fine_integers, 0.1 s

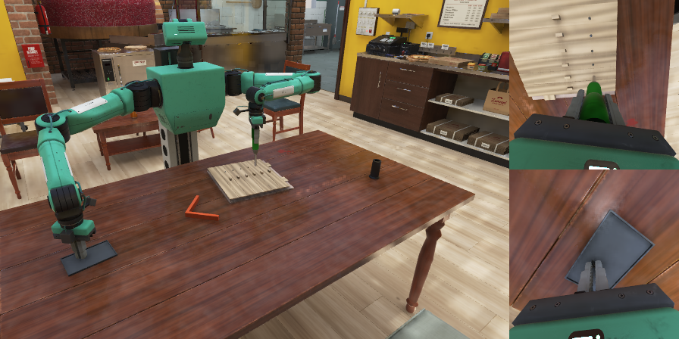R 592 -647 17, 0 0 -100, 64 77 0, 6. L 382 178 163, -1 1 -100, -91 42 1, 37. Base. Camera 1598 -678 747, -73 51 -45, 57 82 1
59195,-64729,1705,-10707,-29481,-6,605,38238,17771,16306,16936,-26455,-145,3717,0,0,0

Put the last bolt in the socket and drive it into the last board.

59297,-64706,1352,-10712,-29484,1,0,38255,17777,15921,16926,-26452,-54,0,9,-23,5
